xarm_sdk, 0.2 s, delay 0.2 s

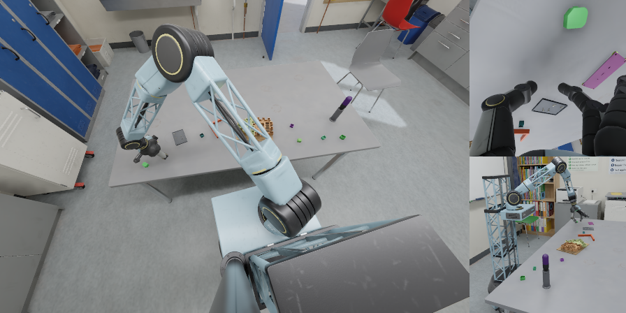R 587 488 59, 29 -10 -95, 76 63 16, 40, tips 0 -33 176, 30 125 157, 0 31 178, -30 122 159. Base. Camera 3 186 878, 47 -13 -88, -26 -96 0
arm.set_servo_cartesian([587.4, 487.6, 59.4, 170.3, 15.1, 127.4])
arm.set_gripper_position(223)
arm.move_thumb(0.0, -32.6, 175.8)
arm.move_index(30.3, 124.5, 157.0)
arm.move_middle(0.0, 30.6, 178.0)
arm.move_ring(-30.3, 122.2, 159.3)
base.move(0.0, 0.0, 0.0)

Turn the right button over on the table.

arm.set_servo_cartesian([555.8, 571.1, 57.4, 174.6, 30.2, 132.5])
arm.move_thumb(0.0, -32.5, 175.8)
arm.move_index(30.3, 124.0, 157.3)
arm.move_middle(0.0, 30.7, 178.0)
arm.move_ring(-30.3, 125.6, 155.9)
